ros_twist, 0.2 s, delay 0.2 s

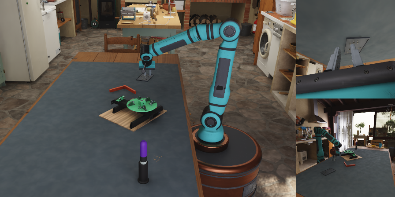R 513 -237 89, 0 -53 -84, 100 2 -2, 26. Base. Camera 379 1782 846, 6 -90 -43, -100 -7 1

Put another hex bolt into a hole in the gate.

twist: {linear: {x: 0.017, y: -0.176, z: -0.050}, angular: {x: -0.44, y: 0.17, z: -1.08}}
gripper: {position: 0.026}
cmd_vel: {linear: {x: 0.000, y: 0.000}, angular: {z: 0.00}}
